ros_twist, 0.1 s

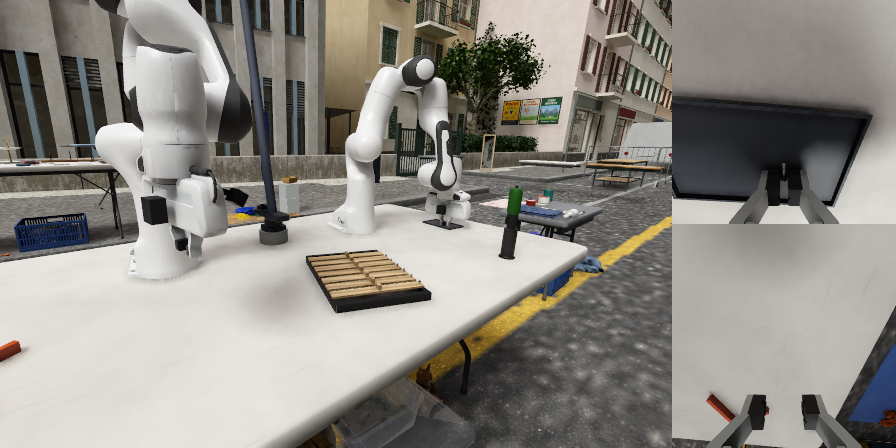R 482 -402 191, 0 0 -100, 99 17 0, 30. L 237 703 16, 0 0 -100, 100 1 0, 6. Camera 1008 -524 355, -76 61 -25, 62 78 2

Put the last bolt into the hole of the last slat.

right_twist: {linear: {x: 0.000, y: 0.000, z: 0.000}, angular: {x: 0.00, y: 0.00, z: 0.00}}
right_gripper: {position: 0.030}
left_twist: {linear: {x: 0.011, y: 0.000, z: 0.100}, angular: {x: 0.00, y: 0.00, z: 0.00}}
left_gripper: {position: 0.005}
